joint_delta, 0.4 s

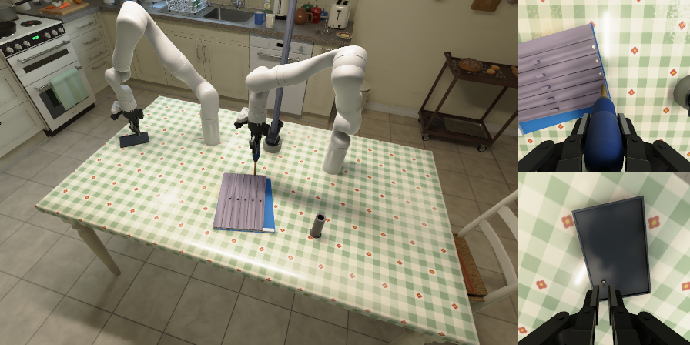R joints -45 35 36 118 -33 38 41, 193 -693 830, 0 0 -100, -88 -48 0, 11. L joints 17 39 -72 104 40 68 -12, 249 -22 955, 0 0 -100, -100 0 0, 33. Camera 1116 223 1705, -68 -18 -71, -29 96 4

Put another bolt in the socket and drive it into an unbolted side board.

L501504504505504492497468
